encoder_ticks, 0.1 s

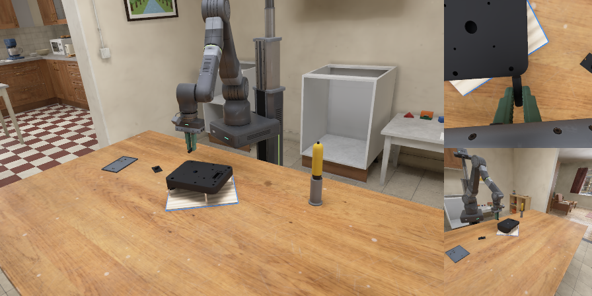R joints -42 38 95 -4 47 9, 450 244 137, 3 -4 -100, 57 -82 5, 12. Torso joints 449. Base. Camera 919 1320 630, -45 -80 -40, -85 52 -8
1574,2477,3134,1998,2588,2152,12,449,0,0,2048

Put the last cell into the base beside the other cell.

1520,2504,3070,2001,2628,2207,9,449,0,0,2048
